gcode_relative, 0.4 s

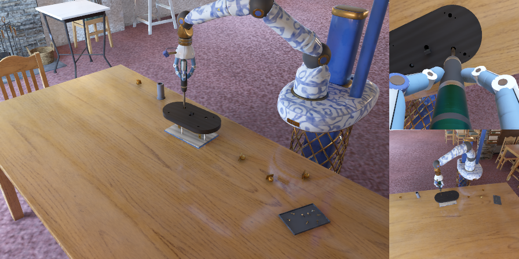R 393 -445 264, 4 -1 -100, -74 -67 -3, 22, tips 0 -23 146, 16 9 146, -14 8 146. Base. Camera 1389 662 933, -58 -61 -54, -72 69 0

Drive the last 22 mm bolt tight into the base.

G91 G1 X0.4 Y-0.2 Z-0.7 A0.0 B0.0 C0.0 S7.0
M100 (thumb) 0.0 0.0 1.0
M100 (middle) -0.3 0.6 -1.0
